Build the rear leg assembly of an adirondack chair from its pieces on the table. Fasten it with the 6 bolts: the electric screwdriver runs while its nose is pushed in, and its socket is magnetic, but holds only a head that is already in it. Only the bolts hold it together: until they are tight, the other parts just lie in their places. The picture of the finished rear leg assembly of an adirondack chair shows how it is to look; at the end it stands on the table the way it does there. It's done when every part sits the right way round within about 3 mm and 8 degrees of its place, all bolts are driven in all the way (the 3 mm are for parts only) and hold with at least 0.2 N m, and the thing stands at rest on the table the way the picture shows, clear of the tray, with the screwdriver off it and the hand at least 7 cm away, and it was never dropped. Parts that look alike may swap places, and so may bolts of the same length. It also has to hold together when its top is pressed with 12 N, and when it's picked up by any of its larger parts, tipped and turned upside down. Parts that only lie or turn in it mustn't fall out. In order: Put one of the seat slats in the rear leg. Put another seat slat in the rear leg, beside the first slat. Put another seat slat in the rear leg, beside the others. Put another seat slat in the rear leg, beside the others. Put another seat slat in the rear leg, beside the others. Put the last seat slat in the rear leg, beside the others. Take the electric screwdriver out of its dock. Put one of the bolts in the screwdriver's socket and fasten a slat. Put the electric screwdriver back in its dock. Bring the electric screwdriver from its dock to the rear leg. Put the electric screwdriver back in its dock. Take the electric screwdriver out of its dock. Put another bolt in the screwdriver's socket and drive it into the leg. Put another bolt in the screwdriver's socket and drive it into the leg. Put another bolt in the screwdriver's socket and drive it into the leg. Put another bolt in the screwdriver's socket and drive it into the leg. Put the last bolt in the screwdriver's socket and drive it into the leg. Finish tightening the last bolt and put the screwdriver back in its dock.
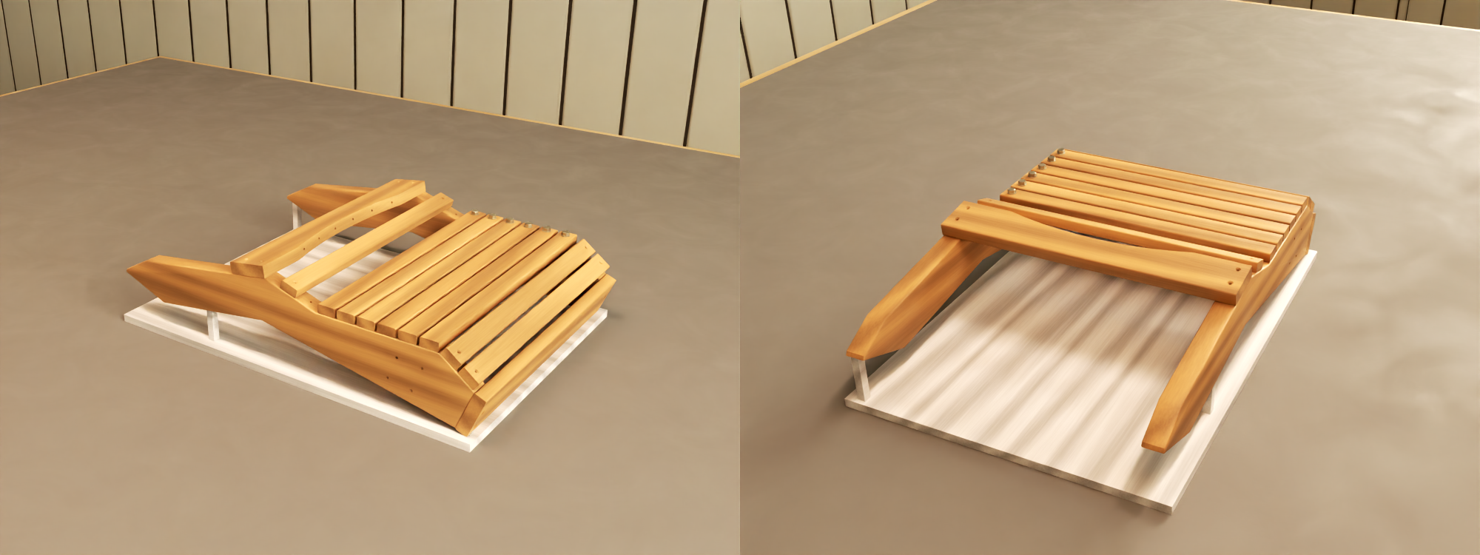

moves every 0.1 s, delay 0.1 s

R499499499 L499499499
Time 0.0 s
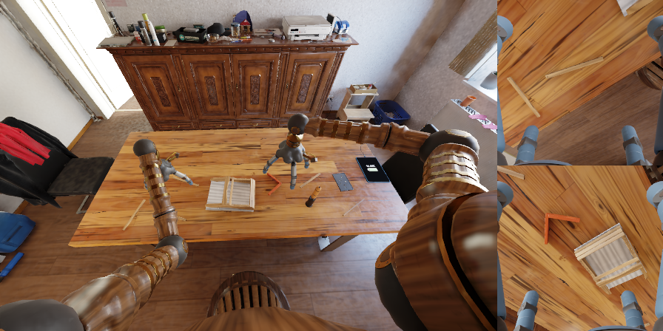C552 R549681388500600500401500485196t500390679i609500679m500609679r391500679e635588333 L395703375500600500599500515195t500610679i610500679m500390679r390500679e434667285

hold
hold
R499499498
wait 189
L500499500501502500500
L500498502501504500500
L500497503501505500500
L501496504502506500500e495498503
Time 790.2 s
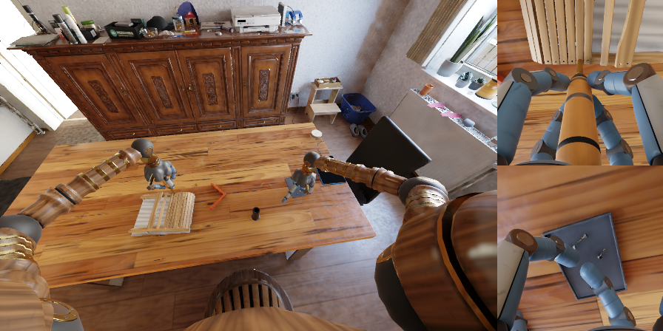C552 R581740393501600500435500576009t500486663i646500658m500514663r356500660e634621317 L391704378500600501433501425023t500526678i525495678m495483676r482500675e351615282

Lt500494497i490504495m503505498
hold
hold
hold
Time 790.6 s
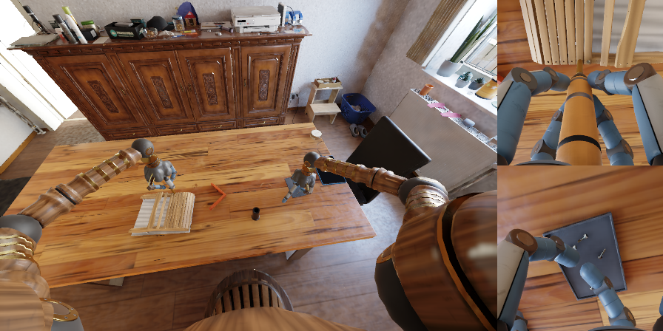C552 R581740393501600500435500576009t500486663i646500658m500514663r356500660e634621317 L391704378500600501433501426023t500526678i525495678m495483676r481501675e351615282

Lm502505498r501502500
Li490503495
hold
Lr502502499
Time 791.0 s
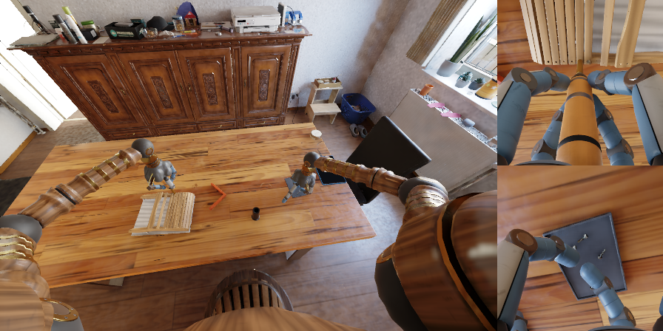C552 R581740393501600500435500576009t500486663i646500658m500514663r356500660e634621317 L391704378500600501433501426023t500526678i525495678m494484676r481501676e351615282

hold
hold
Lm502504498r501502499
Lt501493497
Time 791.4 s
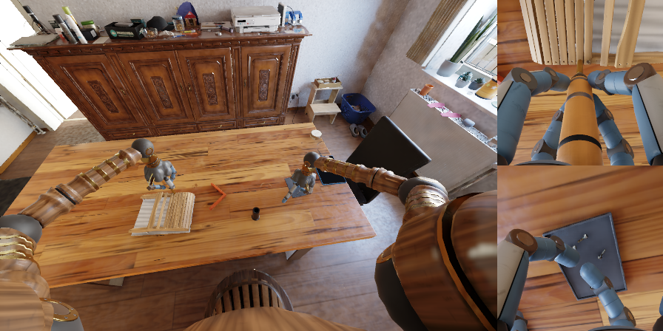C552 R581740393501600500435500576009t500486663i646500658m500514663r356500660e634621317 L391704378500600501433501426023t500526678i525495678m494484676r481502675e351615282

Lt501493497
Lt501493497
Lt501493497m502504498
Lt501493497
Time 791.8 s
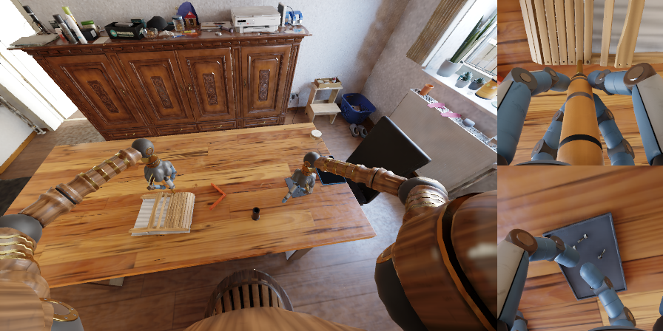C552 R581740393501600500435500576009t500486663i646500658m500514663r356500660e634621317 L391704378500600501433501426023t500526678i525495677m494484676r481503675e351615282

Lt501493497m501503498
Lt501493496
Lt501493496
Lt501493496
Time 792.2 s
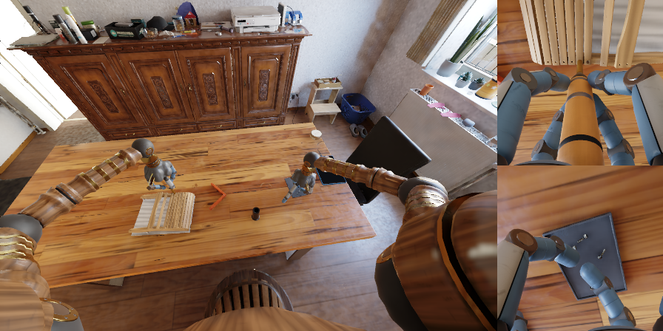C552 R581740393501600500435500576009t500486663i646500658m500514663r356500660e634621317 L391704378500600501433501426023t500526678i525494677m494484676r481503675e351615283

Lt501493496
Lt501493497
Lt501493497r501502500
Lt501493497i490503495
